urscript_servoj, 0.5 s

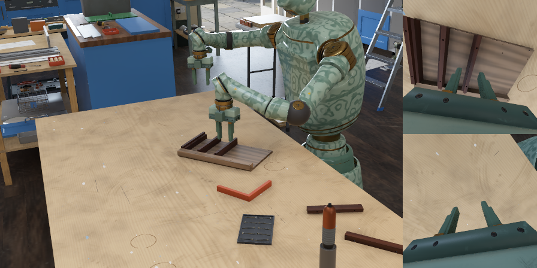R joints 78 64 -55 114 133 -133 42, 471 -331 902, 0 0 -100, -80 60 0, 52. L joints 72 29 -53 93 116 -140 -37, 556 180 831, 1 0 -100, -63 78 0, 38. Torso joints 214. Base. Camera 1201 1908 1598, -28 -88 -38, -94 33 -6
servoj([1.3616, 1.1161, -0.9534, 1.9941, 2.3271, -2.3198, 0.7326]) # right
rq_move(135) # right
servoj([1.2583, 0.5123, -0.9255, 1.6249, 2.0243, -2.4501, -0.6434]) # left
rq_move(167) # left
set_torso([0.214])
set_base([0.000, 0.000, 0.0000])

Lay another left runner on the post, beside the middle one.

servoj([1.3001, 0.5212, -0.9471, 1.6244, 2.0767, -2.4613, -0.6191]) # left
